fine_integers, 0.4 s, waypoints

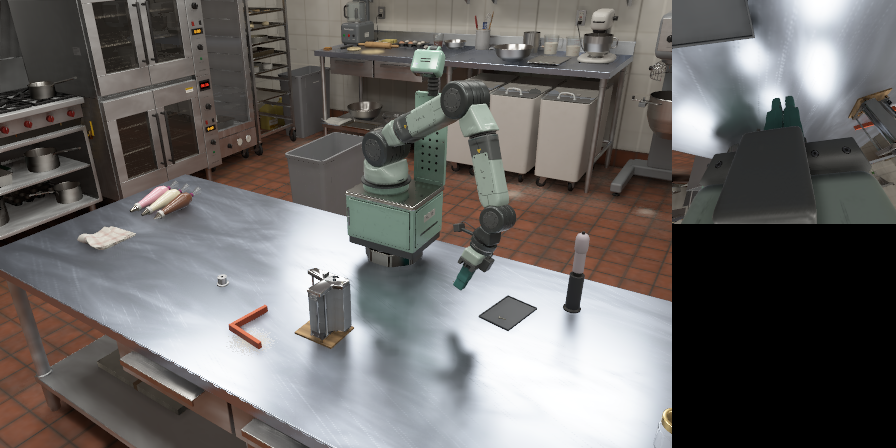R 208 339 97, 14 -35 -93, 98 -5 17, 6. Camera 1507 891 947, -72 -54 -43, -59 81 -4
20786,33887,9692,20432,18770,-1970,611

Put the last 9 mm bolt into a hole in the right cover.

24891,30183,11718,22047,13213,-1067,33
